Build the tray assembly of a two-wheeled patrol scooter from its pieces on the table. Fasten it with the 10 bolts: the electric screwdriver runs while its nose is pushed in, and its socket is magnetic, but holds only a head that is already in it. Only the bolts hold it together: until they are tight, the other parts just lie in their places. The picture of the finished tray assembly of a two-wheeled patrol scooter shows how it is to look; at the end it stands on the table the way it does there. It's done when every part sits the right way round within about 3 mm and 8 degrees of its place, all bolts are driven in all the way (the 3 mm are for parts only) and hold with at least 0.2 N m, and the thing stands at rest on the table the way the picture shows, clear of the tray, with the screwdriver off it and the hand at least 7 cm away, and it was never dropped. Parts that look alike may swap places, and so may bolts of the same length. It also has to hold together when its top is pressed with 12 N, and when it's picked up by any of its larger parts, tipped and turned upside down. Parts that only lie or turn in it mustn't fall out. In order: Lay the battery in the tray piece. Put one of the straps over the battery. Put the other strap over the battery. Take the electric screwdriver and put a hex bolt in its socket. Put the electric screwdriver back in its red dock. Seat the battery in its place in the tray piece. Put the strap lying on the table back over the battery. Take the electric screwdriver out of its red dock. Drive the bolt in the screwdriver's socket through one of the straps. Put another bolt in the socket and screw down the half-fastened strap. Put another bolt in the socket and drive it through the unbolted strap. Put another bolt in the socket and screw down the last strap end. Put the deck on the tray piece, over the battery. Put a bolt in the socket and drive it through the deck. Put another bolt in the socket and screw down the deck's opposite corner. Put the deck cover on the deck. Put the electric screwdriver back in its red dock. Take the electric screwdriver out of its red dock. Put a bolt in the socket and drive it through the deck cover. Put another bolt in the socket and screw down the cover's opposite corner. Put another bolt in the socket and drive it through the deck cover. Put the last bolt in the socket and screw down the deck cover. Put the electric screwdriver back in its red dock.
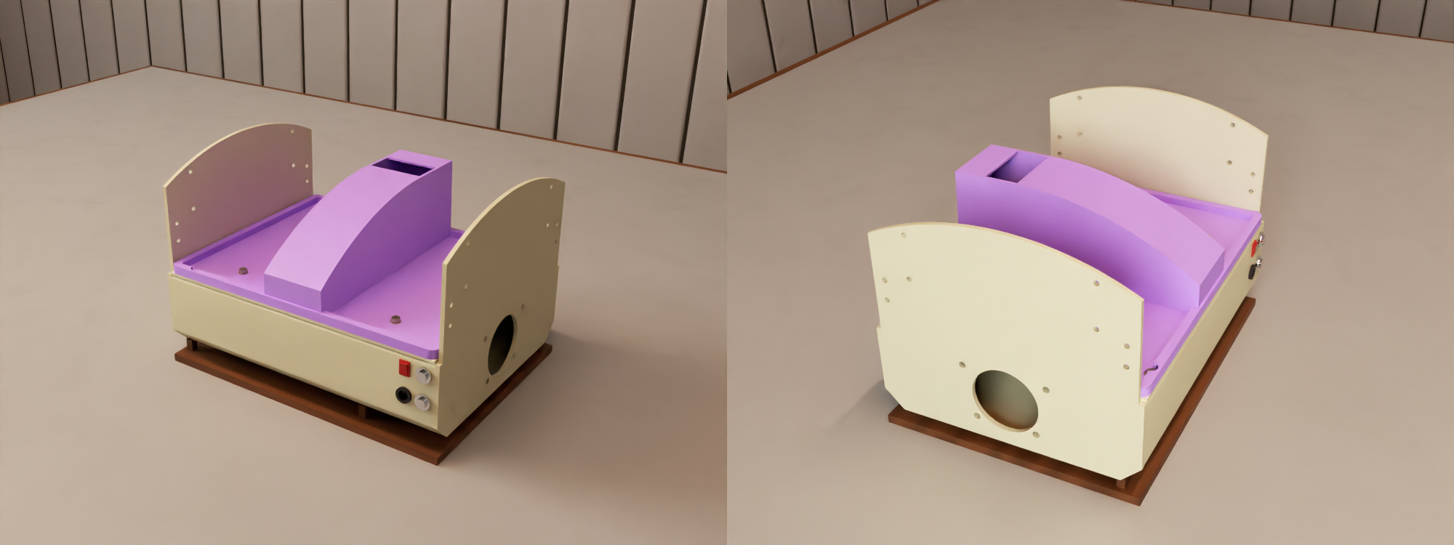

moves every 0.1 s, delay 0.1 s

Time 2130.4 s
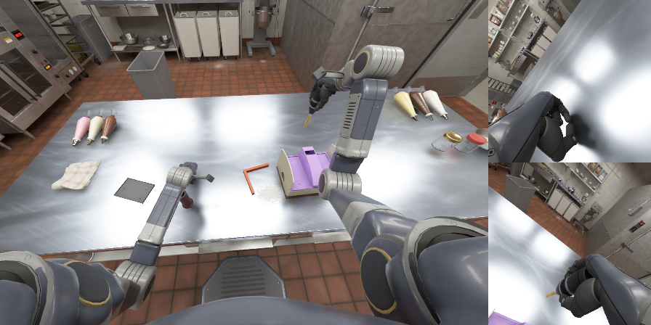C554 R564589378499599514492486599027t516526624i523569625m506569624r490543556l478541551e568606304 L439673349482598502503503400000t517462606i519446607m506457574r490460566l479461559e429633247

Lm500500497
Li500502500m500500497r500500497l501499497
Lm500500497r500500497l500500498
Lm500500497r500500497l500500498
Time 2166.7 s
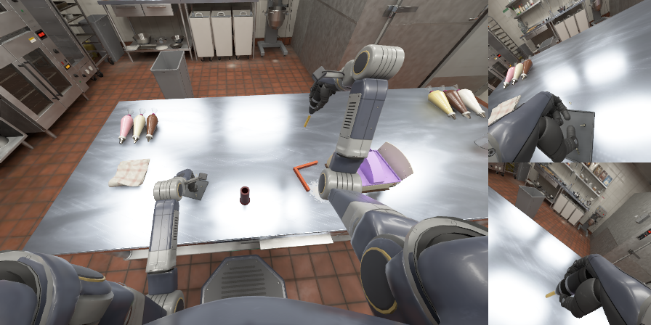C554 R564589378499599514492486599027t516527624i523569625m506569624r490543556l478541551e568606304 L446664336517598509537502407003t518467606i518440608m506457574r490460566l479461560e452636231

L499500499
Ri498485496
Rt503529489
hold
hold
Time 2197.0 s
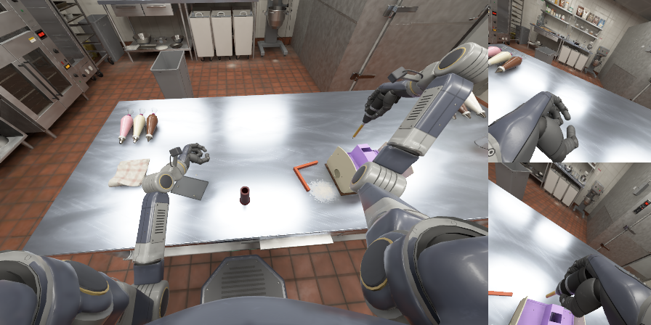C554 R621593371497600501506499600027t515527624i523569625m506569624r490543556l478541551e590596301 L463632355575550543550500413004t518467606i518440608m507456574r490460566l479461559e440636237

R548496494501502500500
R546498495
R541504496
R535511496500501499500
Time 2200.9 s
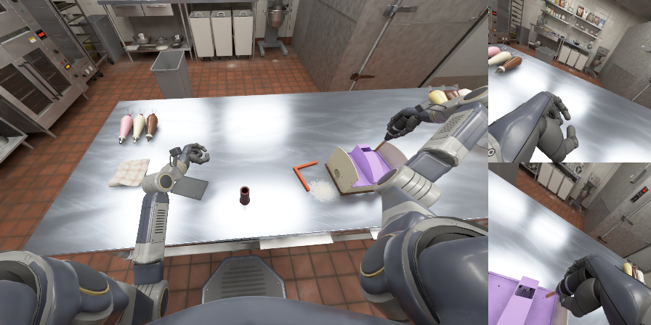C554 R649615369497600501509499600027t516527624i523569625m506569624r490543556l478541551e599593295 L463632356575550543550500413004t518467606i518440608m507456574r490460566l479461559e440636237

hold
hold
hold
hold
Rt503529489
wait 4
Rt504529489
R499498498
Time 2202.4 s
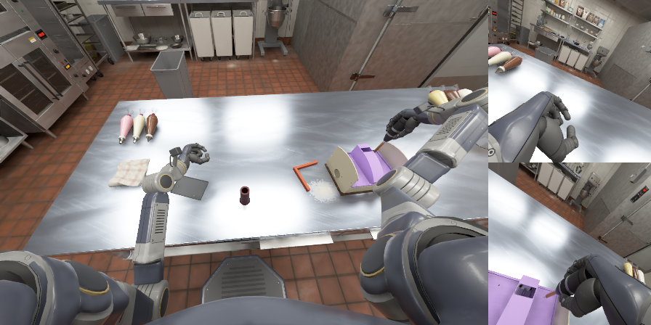C554 R649617369497600501509499600027t516527624i523569625m506569624r490543556l478541551e599595294 L463632356575550543550500413004t518467606i518440608m507456574r490460566l479461559e440636237

R498503499
R499501499
R499500498
R499500498
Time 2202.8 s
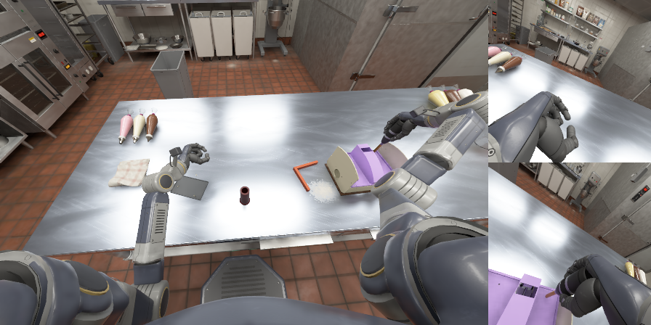C554 R649619370497600501509499600027t516527624i523569625m506569624r490543556l478541551e598596294 L463632356575550543550500413004t518467606i518440608m507456574r490460566l479461559e440636237

hold
hold
R499498499
hold
hold
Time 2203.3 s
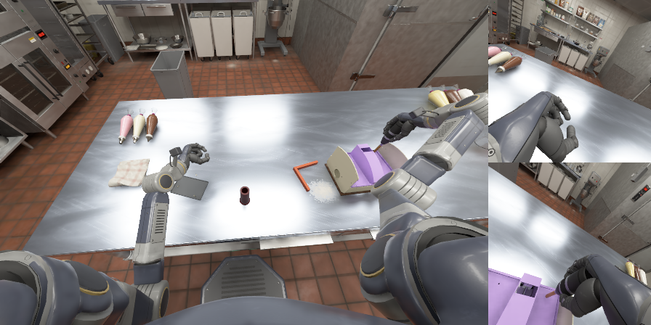C554 R649620369497600501509499600027t516527624i523569625m506569624r490543556l478541551e598596294 L463632356575550543550500413004t518467606i518440608m507456574r490460566l479461559e440636237

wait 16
R498496498
R498494498
R499495499
R501497499
hold
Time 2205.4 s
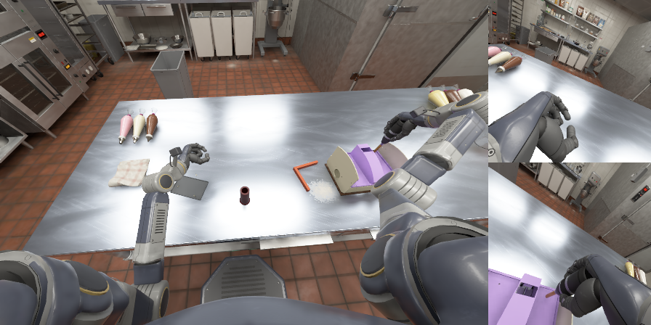C554 R649619369497600501509499600027t516527624i523569625m506569624r490543556l478541551e598595294 L463632356575550543550500413004t518467606i518440608m507456574r490460566l479461559e440636237

R499499498
R498500498
R498501498
R499500499
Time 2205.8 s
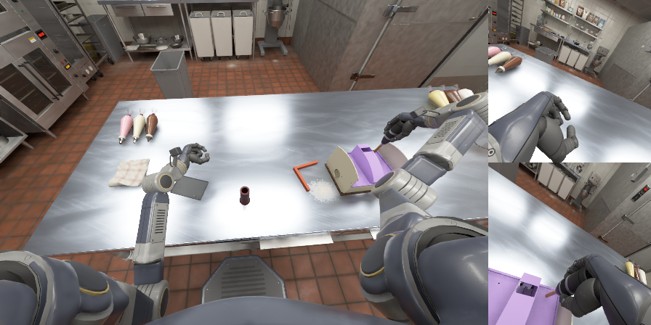C554 R649620369497600501509499600027t516527624i523569625m506569624r490543556l478541551e598596294 L463632356575550543550500413004t518467606i518440608m507456574r490460566l479461559e440636237

hold
hold
hold
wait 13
Rt504529489
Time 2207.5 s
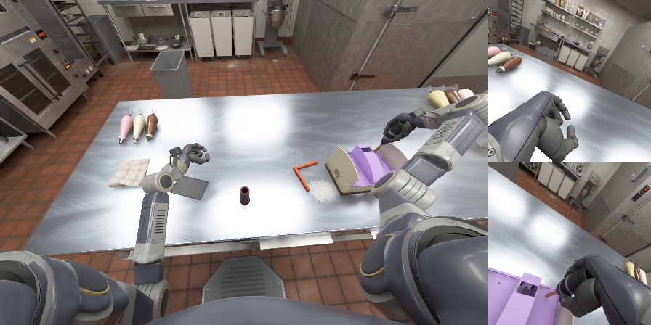C554 R649621369497600501509499600027t516527624i523569625m506569624r490543556l478541551e598596294 L463632356575550543550500413004t518467606i518440608m507456574r490460566l479461559e440636237

hold
hold
hold
Ri498485495
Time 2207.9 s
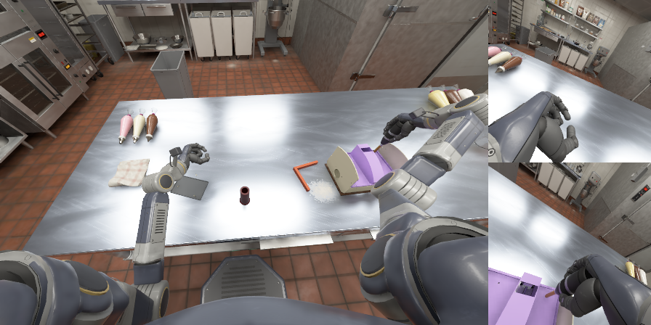C554 R649621369497600501509499600027t517527624i523569625m506569624r490543556l478541551e598596294 L463632356575550543550500413004t518467606i518440608m507456574r490460566l479461559e440636237

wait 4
R498499499t502530489
R498503498
R498507498
R499509498
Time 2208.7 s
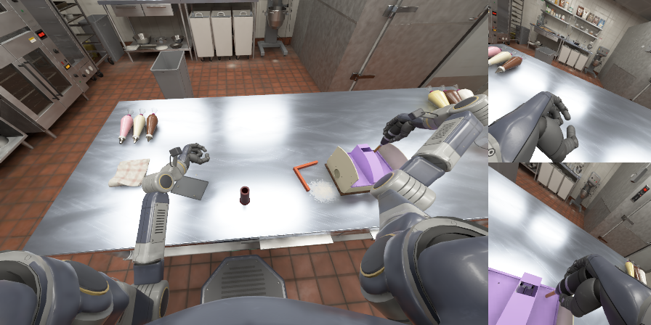C554 R649621370497600502509498600027t516527624i523569625m506569624r490543556l478541551e598597294 L463632356575550543550500413004t518467606i518440608m507456574r490460566l479461559e440636237

R499508499500500500500i498486496
R499508499
hold
hold
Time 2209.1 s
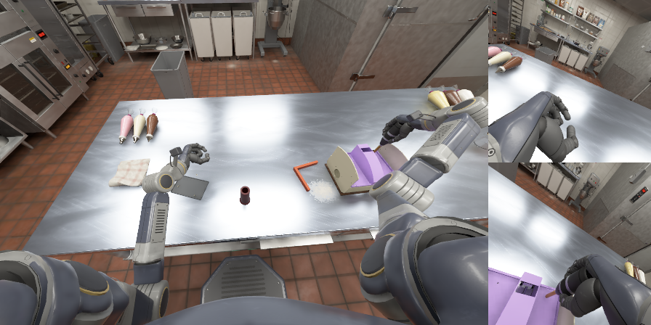C554 R650622370498600503509497600027t516527624i523569625m506569624r490543556l478541551e598597294 L463632356575550543550500413004t518467606i518440608m507456574r490460566l479461559e440636237

R499508498
hold
hold
hold
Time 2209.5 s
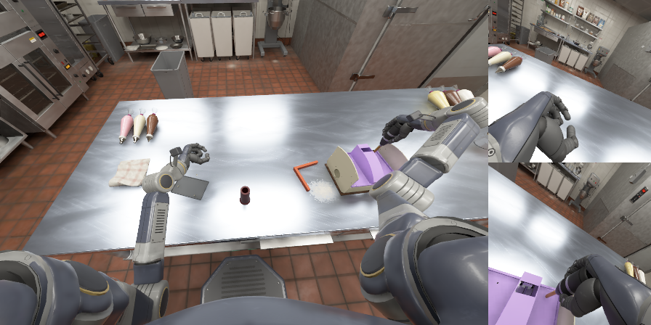C554 R650622370498600503509497600027t516527624i523569625m506569624r490543556l478541551e598597294 L463632356575550543550500413004t518467606i518440608m507456574r490460566l479461559e441636237

hold
R499508498
hold
R499509498
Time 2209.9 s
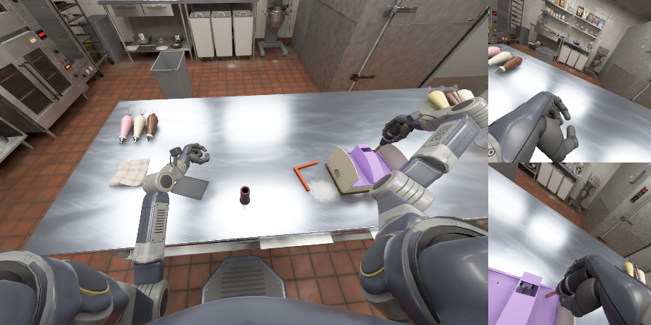C554 R650622370498600503509497600027t516527624i523569625m506569624r490543556l478541551e598597294 L463632356575550543550500413004t518467606i518440608m507456574r490460566l479461559e440636237

hold
hold
hold
R499509498
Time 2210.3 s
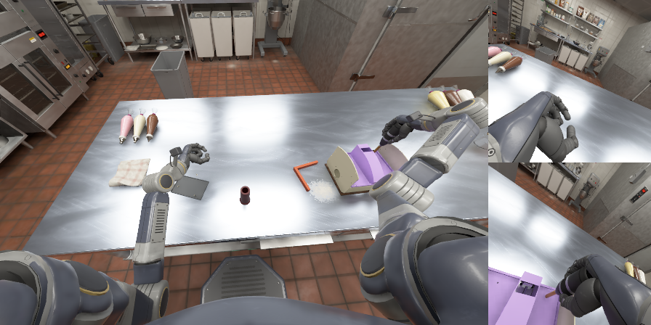C554 R650622370498600503509497600027t516527624i523569625m506569624r490543556l478541551e598597294 L463632356575550543550500413004t518467606i518440608m507456574r490460566l479461559e441636237

hold
R499509498
hold
hold
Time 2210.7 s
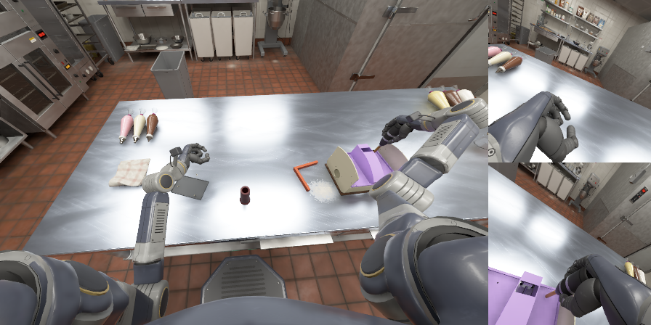C554 R650623370498600503509497600027t516527624i523569625m506569624r490543556l478541551e598597294 L463632356575550543550500413004t518467606i518440608m507456574r490460566l479461559e441636237

R499509498
hold
R499509498
hold
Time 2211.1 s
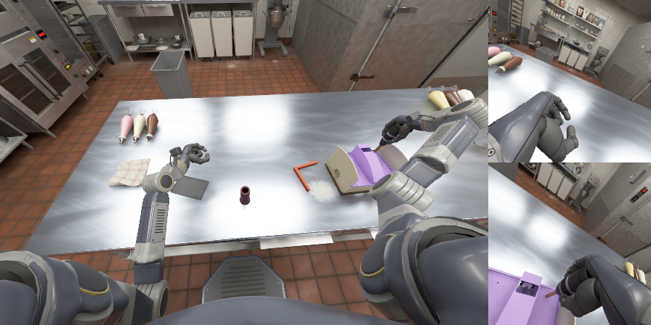C554 R650623370498600503509497600027t516527624i523569625m506569624r490543556l478541551e598598294 L463632356575550543550500413004t518467606i518440608m507456574r490460566l479461559e441636237

hold
R499509498
Rt504529489
R500510498t513528489m498483494
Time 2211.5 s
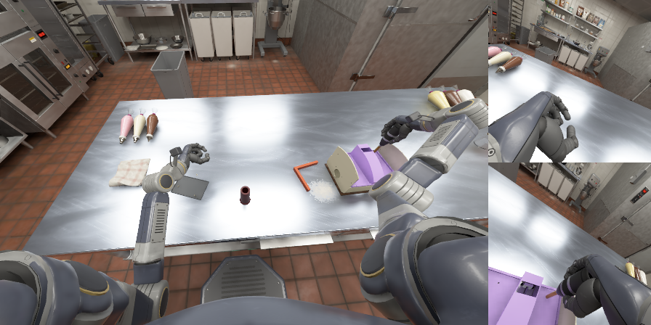C554 R649623370497600503509497600026t509528623i524568625m507571624r490543556l478541551e598598294 L464632356575549543550500413004t518467606i518440608m507456574r490460566l479461559e441636237

R501510498
Rt508529489m499485494
R499510498t504529489m500486495
Ri498485496
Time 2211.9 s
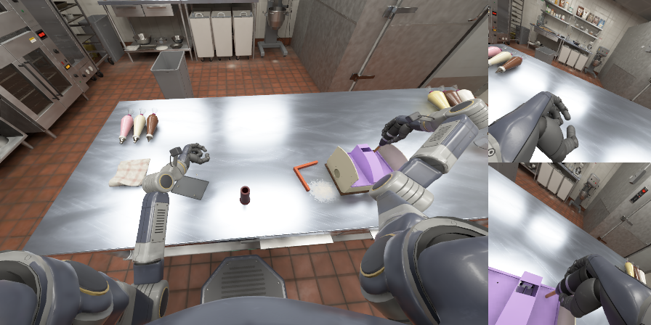C554 R650623370498600503509497600027t518527623i523570625m506569624r490543556l478541551e598598294 L464632356575549543550500413004t518467606i518440608m507456574r490460566l479461559e441636238

Rt502529489
R499511498
hold
hold
Rt501529489
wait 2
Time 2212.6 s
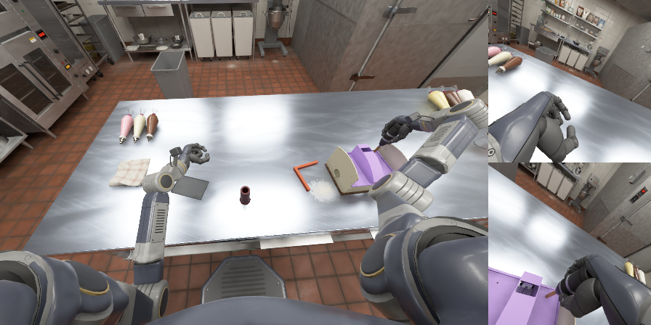C554 R650623370498600503509497600027t517527623i523570625m506569624r490543556l478541551e598598294 L464632356575549543550500413004t518467606i518440608m507456574r490460566l479461559e441636238

Rt501528489
hold
Rt501529489
hold
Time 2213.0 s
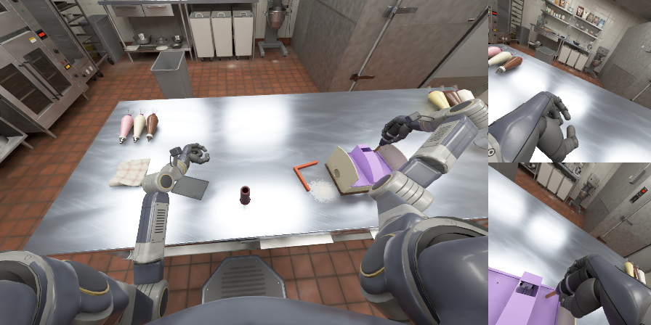C554 R650623370498600503510497600027t517527623i523570625m506569624r490543556l478541551e598598294 L464632356575549543550500413004t518467606i518440608m507456574r490460566l479461559e441636238

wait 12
Rt501529489
hold
hold
hold
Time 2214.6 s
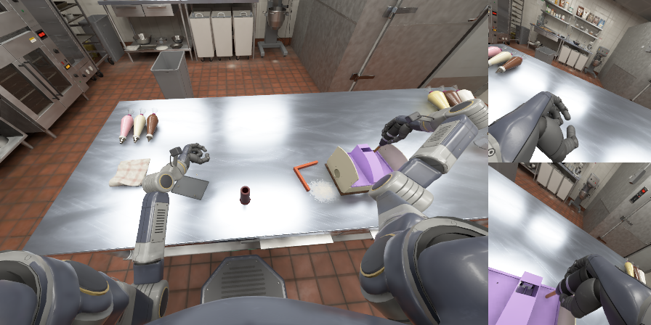C554 R650623370498600503510497600027t516527623i523570625m506569624r490543556l478541551e598598294 L464632356575549543550500413004t518467606i518440608m507456574r490460566l479461559e441636238

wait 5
Rt501528490
hold
hold
Rt501529489
hold
hold
hold
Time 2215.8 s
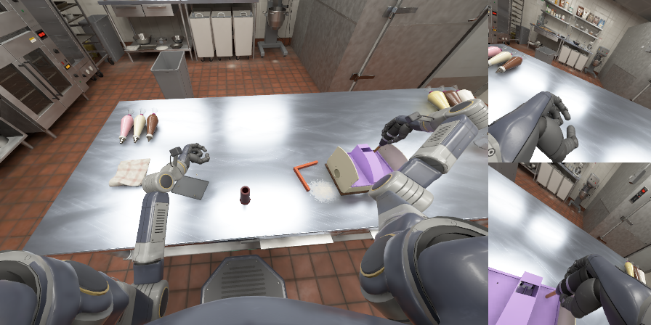C554 R650623370498600503510497599027t516527623i523570625m506569624r490543556l478541551e598598294 L464632356575549543550500413004t518467606i518440608m507456574r490460566l479461559e441636238

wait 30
Rt501528490
hold
hold
hold
hold
hold
hold
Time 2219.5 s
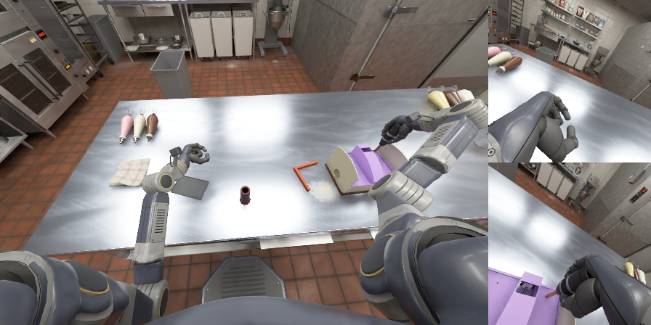C554 R650623370498600503510497599027t515527623i523569625m506569624r490543556l478541551e598598294 L464632356575549543550500413004t518467606i518440608m507456574r490460566l479461559e441636238

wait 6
R500509498 L498502501499506502500e484497506
R500507498 L494506502497513506500
R499501498 L490513504496521510500
R498495497 L488517505496528513500
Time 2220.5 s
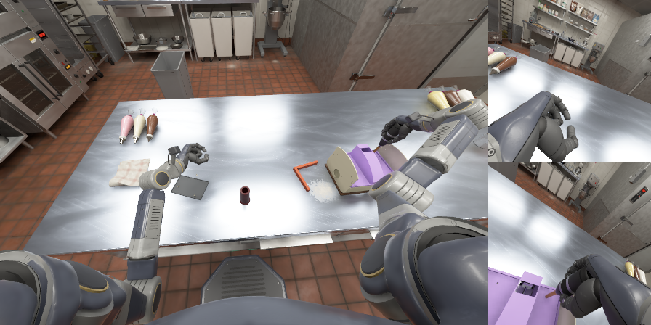C554 R650623370497600503509497600027t515527623i523569625m506569624r490543556l478541551e598597294 L462635356577556531537500407004t518467606i518440608m507456574r490460566l479461559e428633244

R498492497 L486517505498531515500
R499490498t502529489 L486517504500532516500
R499489498i499486496 L486517503501532516500
L485517502503532515500
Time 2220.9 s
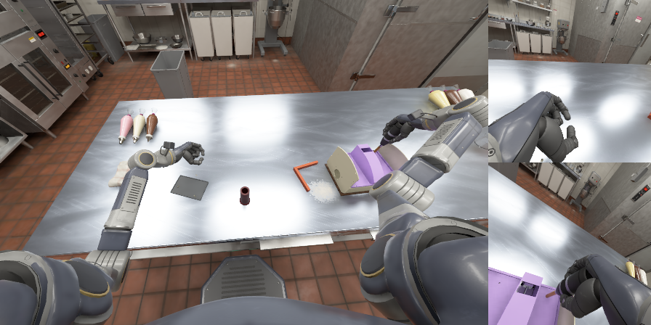C554 R649621369497600502509498600027t514527623i523569625m506569624r490543556l478541551e598596293 L455644356567574493490501401004t518467606i518440608m507456574r490460566l479461559e408621259

Rt503529489 L486518502506532514500
L488519502508532514500e494474536
Rt504529489 L489519501509532513500
L488518500511532512500
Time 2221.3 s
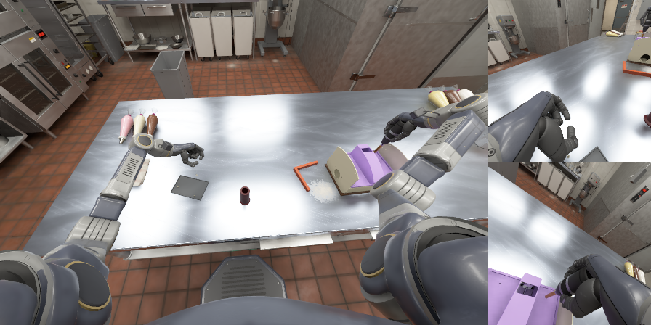C554 R649620369497600502509498600027t514527623i524569625m506569624r490543556l478541551e598597293 L449653357540588474443501418004t518467606i518440608m507456574r490460566l479461559e405610275

L488519500512532511500
R499497498 L487520499513531509500
L488517498512527507500
Rt504529489 L491514498510522505500
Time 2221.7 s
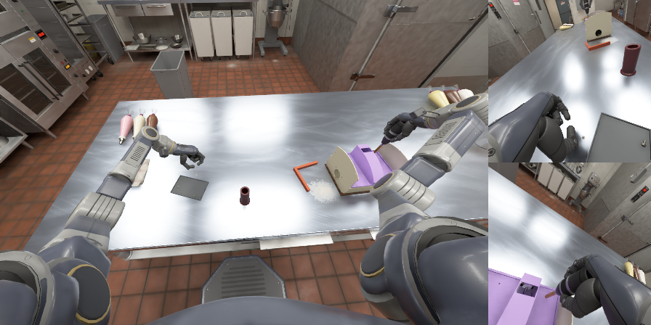C554 R649620369497600502509498600027t515527623i524569625m506569624r490543556l478541551e598597293 L443662358514596477411502454004t518467606i518440608m507456574r490460566l479461559e409605284

L495509498507513502500
L497502498503505501500
hold
L499499499500500500500
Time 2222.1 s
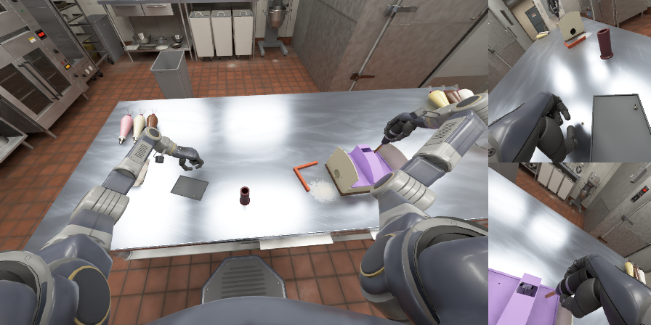C554 R649620369497600502509498600027t515527623i524569625m506569624r490543556l478541551e598596293 L440665358507598483405502469004t518467606i518440608m507456574r490460566l479461559e410604286

hold
Rt504529489
hold
hold
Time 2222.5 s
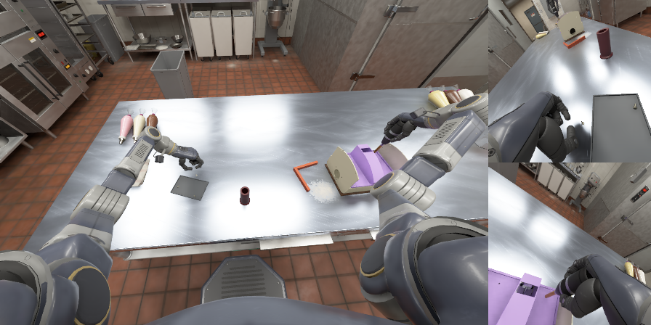C554 R649620369497600502509498600027t516527624i524569625m506569624r490543556l478541551e598596293 L440665358507598483405502469004t518467606i518440608m507456574r490460566l479461559e410604286

Rm500486494
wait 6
L500500498
L501503495
L502507492
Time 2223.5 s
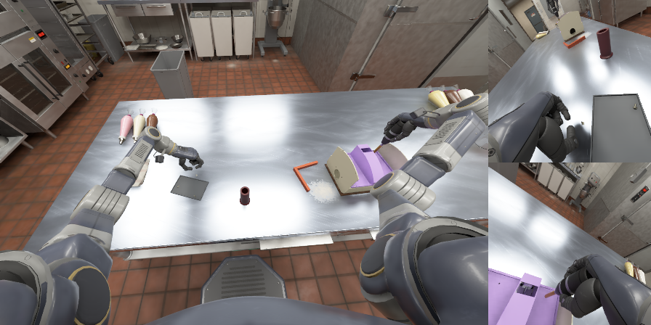C554 R649620369497600502509498600027t516527624i524569625m506569624r490543556l478541551e598596293 L441666357507598483405502469004t518467606i518440608m507456574r490460566l479461559e410605285

L503511490
L503513489e499506494
L501512492
L501511496
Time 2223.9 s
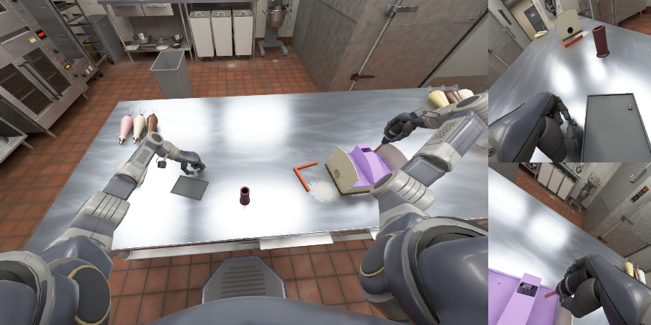C554 R649620369497600502509498600027t516527624i524569625m506569624r490543556l478541551e598596293 L442671354507598483405502469004t518467606i518440608m507456574r490460566l479461559e409607282

L500509498
L499506498
L498504498
hold
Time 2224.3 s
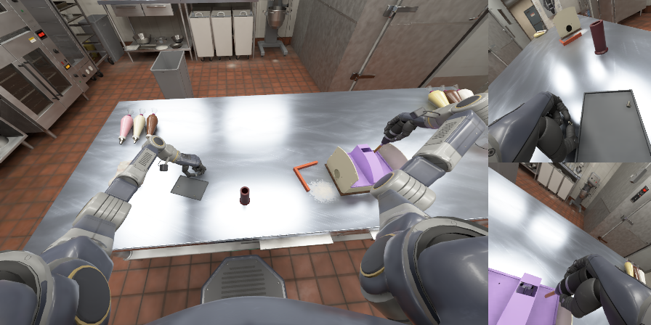C554 R649620369497600502509498600027t516527624i524569625m506569624r490543556l478541551e598596294 L442673354507598483405502469003t518466606i518440608m507456574r490460566l479461559e410608283

hold
Li499500500
hold
Lt499501502
Lt499497502i500504501
Lt499496501
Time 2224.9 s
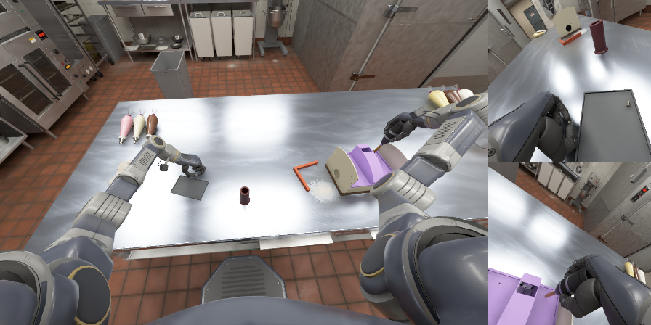C554 R649620369497600502509498600027t516527624i524569625m506569624r490543556l478541551e598596294 L442673354507598483405502469002t518465606i518441608m507456574r490460566l479461559e410608283

Li501505500
Rt504530489 Li501505500
Li501505500
Lt500503501i500501500
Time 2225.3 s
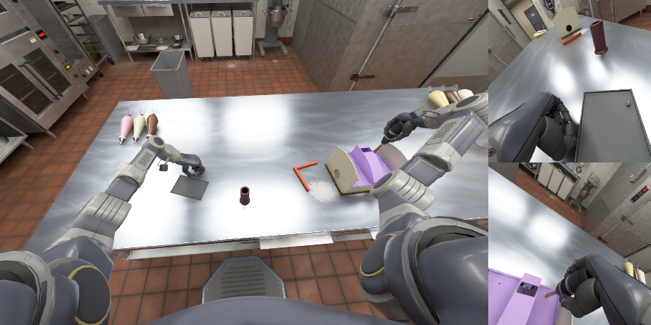C554 R649620369497600502509498600027t517527624i524569625m506569624r490543556l478541551e598596294 L442673354508598484405502469000t518463606i519446608m507456574r490460566l479461559e410608283

Lt500500499i500502498m500500498r500499499l500500499
Rt502529489 Lt500499499m500500497r500500497l501500497
Lt500498499i500503499m500500497
Lm500500497r500500497l501499497
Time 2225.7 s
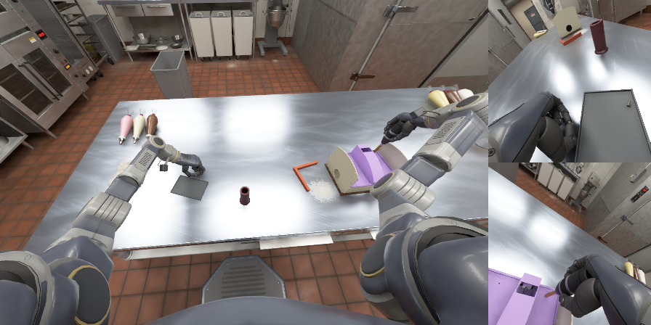C554 R649620369497600502509498600027t517527624i524569625m506569624r490543556l478541551e598596294 L442674354508598484405502469000t518463605i519446607m507456572r490460563l479461557e410608283

Lm500500497r500500497l500500497
Lm500500497l500500498
Lm500500497r500500497l500499498
Lm500500497r500499498
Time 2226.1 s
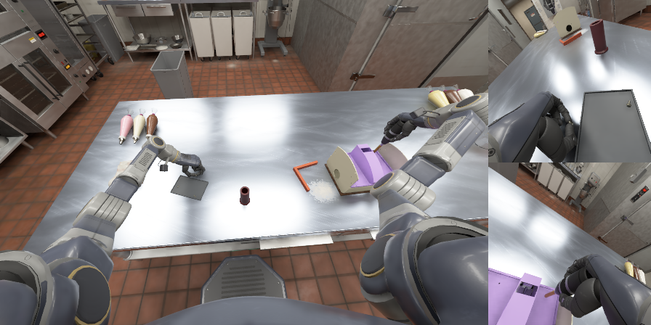C554 R649620369497600502509498600027t517527624i524569625m506569624r490543556l478541551e598596294 L442674354508598484405502469000t518463605i519447607m507456568r490460560l479461554e410608283

Lm500500497r500499498
Lr500499499l500499499
Lr500499499
Lm500500499
Lr500499499
hold
Li500502500
hold
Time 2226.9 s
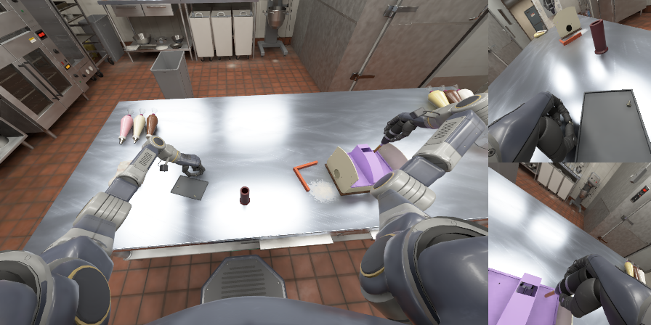C554 R649620369497600502509498600027t517527624i524569625m506569624r490543556l478541551e598596294 L442674354508598484405502469000t518463605i519447607m507456564r490458558l479459552e410608283

Rt501529489 Lt501498500
hold
hold
hold
Rt503529489
